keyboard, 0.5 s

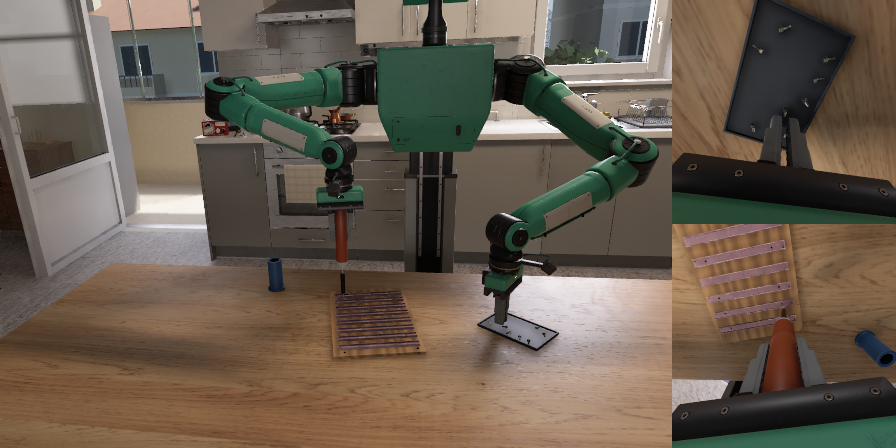R -4 417 1152, 0 100 2, -100 0 -4, 29. L 356 579 1006, 0 100 0, -63 0 -78, 7. Base. Camera 606, -1 32 95, 100 4 0

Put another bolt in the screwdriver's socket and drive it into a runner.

R> d1 f4 s5 x29 L> f7 s1 q1 z2
